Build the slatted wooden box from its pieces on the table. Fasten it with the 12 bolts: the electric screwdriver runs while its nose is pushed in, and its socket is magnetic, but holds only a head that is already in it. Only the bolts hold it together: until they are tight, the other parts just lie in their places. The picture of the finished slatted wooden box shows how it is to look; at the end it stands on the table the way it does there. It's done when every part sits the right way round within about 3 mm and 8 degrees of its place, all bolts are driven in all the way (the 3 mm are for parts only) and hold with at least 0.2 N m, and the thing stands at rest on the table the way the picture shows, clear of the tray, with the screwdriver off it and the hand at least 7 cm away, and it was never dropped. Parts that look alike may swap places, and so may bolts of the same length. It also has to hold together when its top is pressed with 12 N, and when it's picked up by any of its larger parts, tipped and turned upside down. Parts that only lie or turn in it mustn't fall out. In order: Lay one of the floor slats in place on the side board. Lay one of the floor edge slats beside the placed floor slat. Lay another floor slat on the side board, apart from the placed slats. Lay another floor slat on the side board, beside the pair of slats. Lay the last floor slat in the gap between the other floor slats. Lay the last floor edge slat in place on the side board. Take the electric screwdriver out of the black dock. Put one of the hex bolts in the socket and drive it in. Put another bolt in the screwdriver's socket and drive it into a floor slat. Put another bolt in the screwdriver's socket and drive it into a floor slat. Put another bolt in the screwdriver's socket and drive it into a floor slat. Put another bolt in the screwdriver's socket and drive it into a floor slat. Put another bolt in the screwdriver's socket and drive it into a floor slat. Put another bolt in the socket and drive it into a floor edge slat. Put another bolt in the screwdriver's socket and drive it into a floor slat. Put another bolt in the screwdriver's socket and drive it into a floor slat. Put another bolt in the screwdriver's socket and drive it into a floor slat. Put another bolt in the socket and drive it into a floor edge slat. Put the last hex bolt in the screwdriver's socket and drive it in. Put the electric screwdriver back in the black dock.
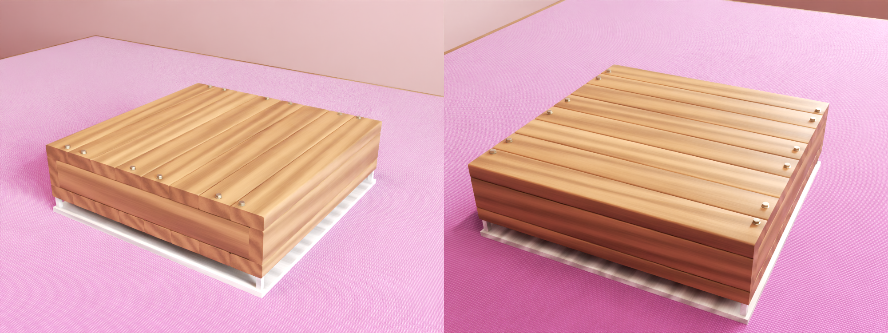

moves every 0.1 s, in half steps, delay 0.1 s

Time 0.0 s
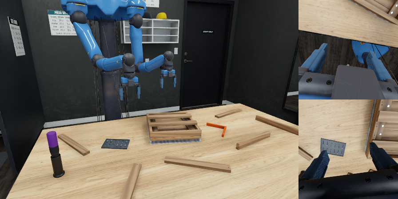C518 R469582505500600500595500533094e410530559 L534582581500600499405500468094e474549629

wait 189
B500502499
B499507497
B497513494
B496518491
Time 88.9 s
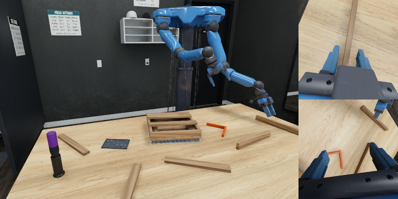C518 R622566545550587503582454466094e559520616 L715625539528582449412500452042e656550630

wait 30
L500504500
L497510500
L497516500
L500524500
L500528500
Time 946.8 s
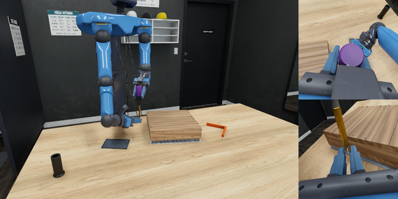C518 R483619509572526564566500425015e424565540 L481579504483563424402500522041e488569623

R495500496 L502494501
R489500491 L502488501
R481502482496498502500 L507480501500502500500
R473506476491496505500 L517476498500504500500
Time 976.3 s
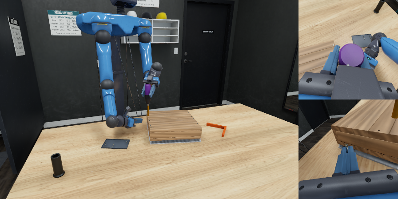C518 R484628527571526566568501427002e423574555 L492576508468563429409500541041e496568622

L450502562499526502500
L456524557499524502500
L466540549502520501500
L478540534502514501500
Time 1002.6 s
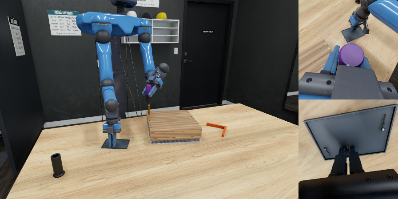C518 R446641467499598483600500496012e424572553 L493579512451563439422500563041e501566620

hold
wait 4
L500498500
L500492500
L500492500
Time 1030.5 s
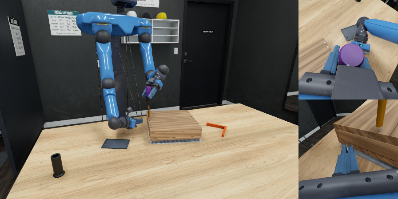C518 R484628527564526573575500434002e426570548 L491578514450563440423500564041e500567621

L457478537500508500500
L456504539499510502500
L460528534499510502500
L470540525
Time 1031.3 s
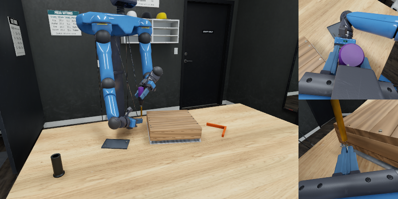C518 R484628527564526573575500434002e426570548 L480586523446563444428500570041e495573630

hold
L500498503
hold
hold
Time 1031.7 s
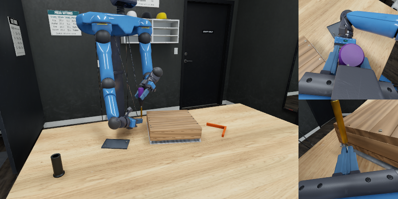C518 R484628527564526573575500434002e426570548 L480587523446563444428500570041e495573631

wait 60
L500500500
L500504500
L500504500
L500504500
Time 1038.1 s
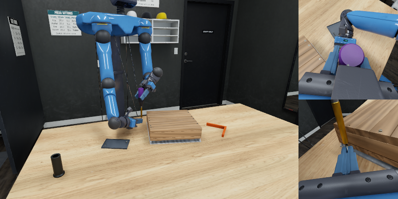C518 R484628527564526573575500434002e426570548 L480587523446563444428500570041e495573631

L502504501
L502504501
L502502501500494500500
L503500500500484500500
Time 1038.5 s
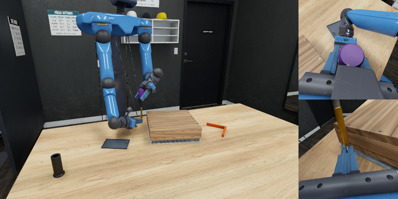C518 R484629527564526573575500434002e426570548 L480589523447563443427500568041e495573631

L503500500498476499500
L504500498500474497500
L504498498500480500500
L503496500500490500500
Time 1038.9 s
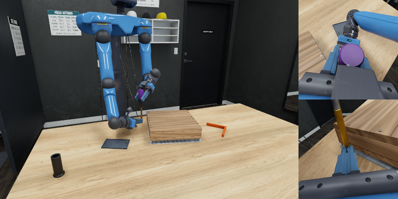C518 R484628527564526573575500434002e426570548 L481589522457563435417500555041e493575636

hold
hold
hold
hold
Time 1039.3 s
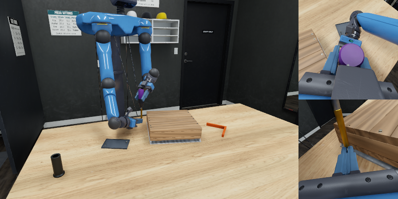C518 R484628527564526573575500434002e426570548 L481589522458562434416500554041e493575636

hold
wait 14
R500500500500500500514
R500500500500500500510
hold
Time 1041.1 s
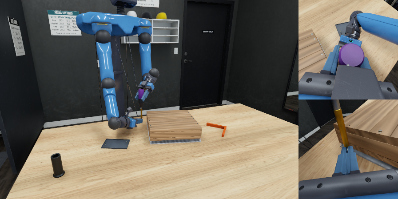C518 R484628527564526573575500434002e426570548 L481589522458562434416500554041e493575636

hold
hold
R497500497 L499494502
R491500492 L499486502
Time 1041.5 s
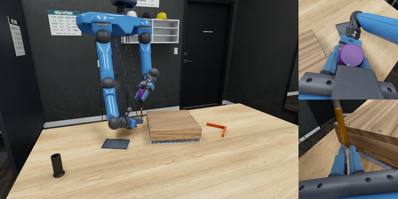C518 R484629527564526573575500434012e426569548 L481589522458563434416500554041e493575636

R483500483496498502500 L502470504500502500500
R474502472492496504500 L507452508500506500500
R466504462487492507500 L517440514500512500500
R461506456478488511500 L527436521500522500500
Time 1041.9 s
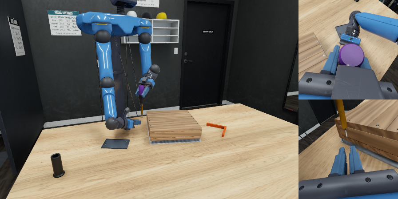C518 R477629520559534573578498438012e425566542 L484578525454563438420500560041e494574633

R458506451467484515500 L534452528500528500500
R454506448461480517500 L536480534500528500500
R455506451459480519500 L530504529500524500500
R456504449461480520500 L519520518500516500500
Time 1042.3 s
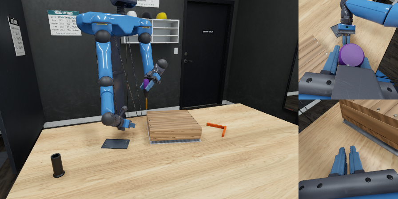C518 R469631509545558568586493449012e424566542 L490574530443563447432500573041e500572630

R454504448461478520500 L508520509
R453504447458478520500 L502514504
R453506447458478520500 L499506502
R453504444459478519500
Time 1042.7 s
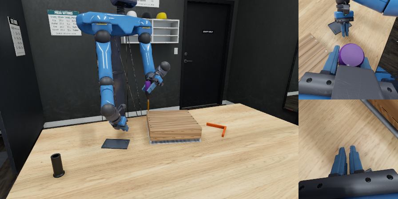C518 R458632498525582552594493466012e424567543 L491578531442563448434500575041e500572631

R453504444459480519500
R454504445459480519500
R457502445459478519500
R458502443459478519500
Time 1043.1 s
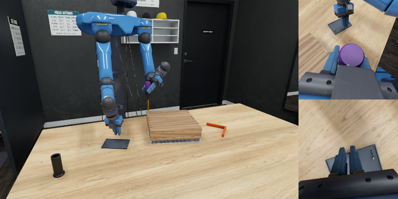C518 R448633485506596526598499483012e424569547 L491578531442563448434500575041e500572631

R457502442458480520500
R455500444458480520500
R460502450462480518500
R465506457467482515500
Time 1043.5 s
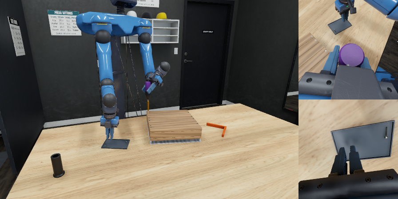C518 R439633473490599496599510497012e423572552 L491578531442563448434500575041e500572631

R475514467477488510500
R485520480485492506500
R493520492490496502500
R498514499
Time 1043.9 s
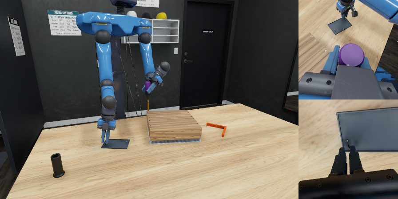C518 R435637468485597483599515502012e422573555 L491578531442563448434500575041e500572631

R500508500
hold
hold
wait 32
R500502500 L500498503
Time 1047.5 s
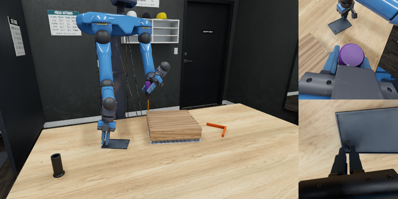C518 R435638467485597482599515502012e422573555 L491578531442563448434500575041e500572631

R500506500 L501500506
R500510500 L501502506
R500510500500502500500 L500504503
R502508501 L499504502
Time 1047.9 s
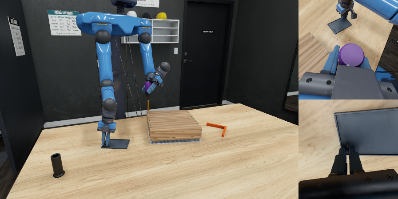C518 R435640467485597483599515501012e422573554 L491579532442563448434500575041e500572631

R504504501 L499504502
R506500499
R508500499
R508500499500500497500
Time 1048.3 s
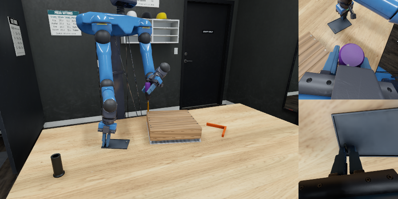C518 R436640467485597483599515501012e423573554 L491580532442563448434501575041e500573632

R506500499500500490500
R500502500500500484500
R499502502500500484500
R499502502500500484500
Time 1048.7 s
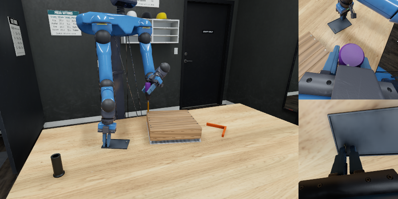C518 R437641467496598483600504501012e421573554 L491580532442563448434500575041e500573632

R499502502500500487500
hold
hold
hold
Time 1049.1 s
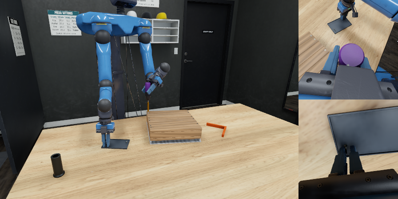C518 R437641467500598483600500501012e420574555 L491580532442563448434500575041e500573632

hold
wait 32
R499500502500500500497 L500500503
L500506503
L500512503
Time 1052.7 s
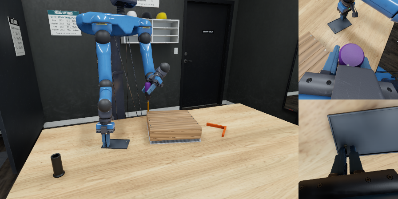C518 R437641467500598483600500501012e420574555 L491580532442563448434501575041e500573632

L500512503
R498500499500500500497 L502510501
L500506500
R500500500 L500504500503500500500
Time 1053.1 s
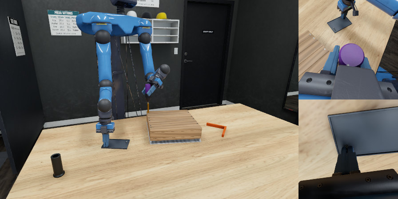C518 R436641467500599483600500501000e420574555 L491583532442562448434501575041e500573633

L502506501
L502508501
L502510501
R500498500
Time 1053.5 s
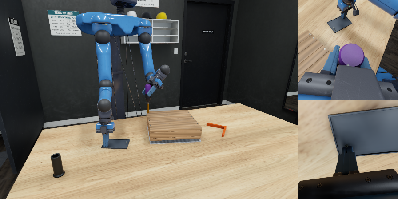C518 R436641467500598483600500501000e420574555 L491583532442563448434500575041e500573633

R500490500 L502508501
R500478500500500500497
R500464500 L499508502
R500456500 L499510502
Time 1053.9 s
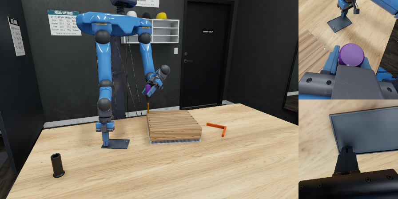C518 R436636468500598483600500501003e420574556 L491584532442563448434500575041e500573633

R500464500500500500505
R501478498
R500490497
hold
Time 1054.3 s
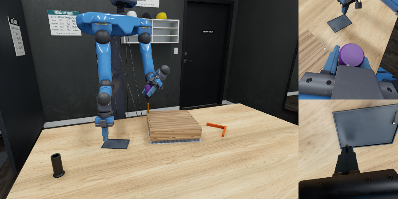C518 R436631468500598483600500501002e420574556 L491584532442563448434501575041e500573633

hold
L499508502
hold
hold
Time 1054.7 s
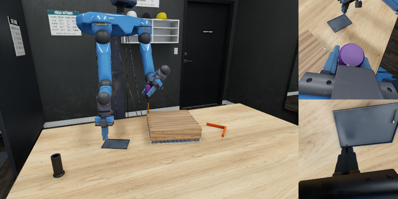C518 R436631467500598483600500501002e420574556 L491584532442563448434501575041e500573633

hold
hold
hold
hold
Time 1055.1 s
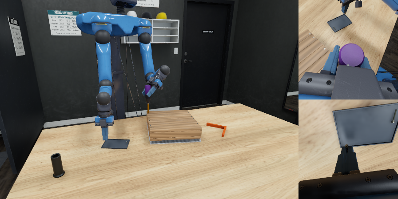C518 R436631467500598483600500501002e420574556 L491584532442563448434500575041e500573633

hold
hold
hold
hold
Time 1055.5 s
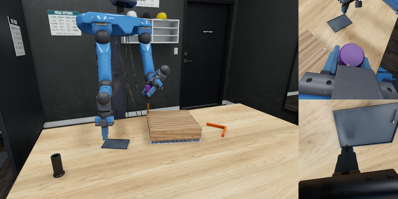C518 R436631467500598483600500501002e420574556 L491584532442563448434501575041e500573633

hold
hold
hold
hold
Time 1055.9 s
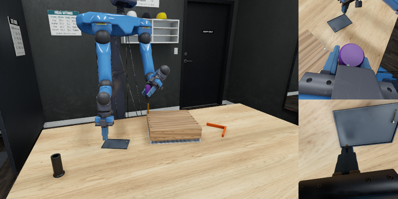C518 R436631467500598483600500501002e420574556 L491584532442563448434500575041e500573633

hold
hold
hold
hold
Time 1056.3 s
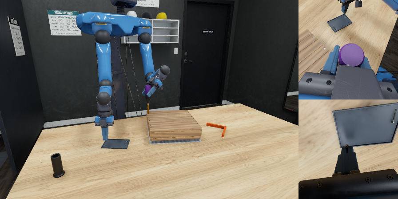C518 R436631467500598483600500501002e420574556 L491584532442563448434500575041e500573633

hold
hold
hold
hold
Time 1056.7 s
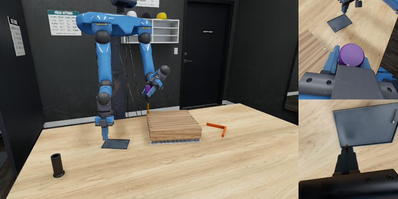C518 R436631467500598483600500501002e420574556 L491584532442563448434500575041e500573633

hold
hold
hold
hold
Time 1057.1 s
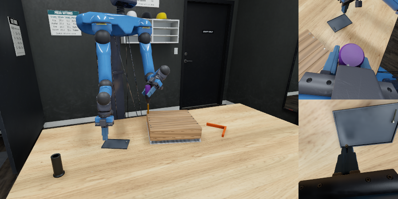C518 R436631467500598483600500501002e420574556 L491584532442563448434500575041e500573633

hold
hold
hold
hold
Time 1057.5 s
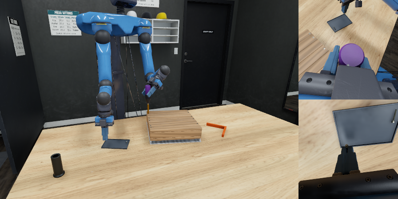C518 R436631467500598483600500501002e420574556 L491584532442563448434500575041e500573633

hold
hold
hold
hold
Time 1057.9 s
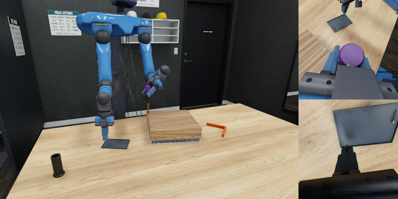C518 R436631467500598483600500501002e420574556 L491584532442563448434500575041e500573633

hold
hold
hold
hold
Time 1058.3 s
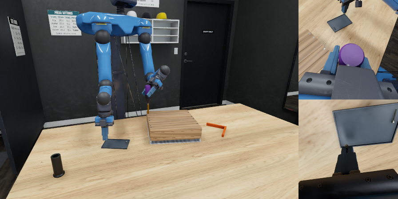C518 R436631467500598483600500501002e420574556 L491584532442563448434500575041e500573633

hold
hold
hold
hold
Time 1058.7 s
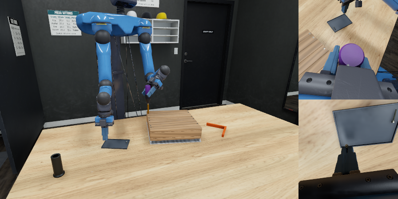C518 R436631467500598483600500501002e420574556 L491584532442563448434500575041e500573633

hold
hold
hold
hold
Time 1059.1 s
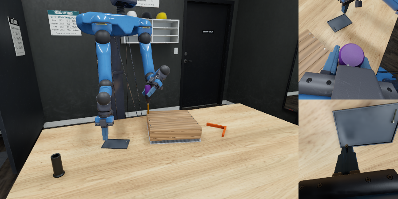C518 R436631467500598483600500501002e420574556 L491584532442563448434500575041e500573633

hold
hold
hold
hold
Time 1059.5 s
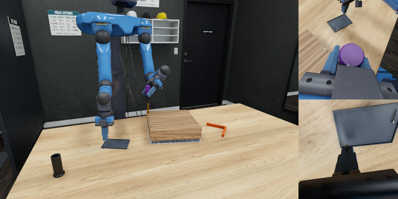C518 R436631467500598483600500501002e420574556 L491584532442563448434500575041e500573633

hold
hold
hold
hold
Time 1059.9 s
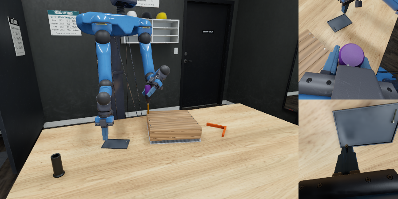C518 R436631467500598483600500501002e420574556 L491584532442563448434500575041e500573633

hold
hold
hold
hold
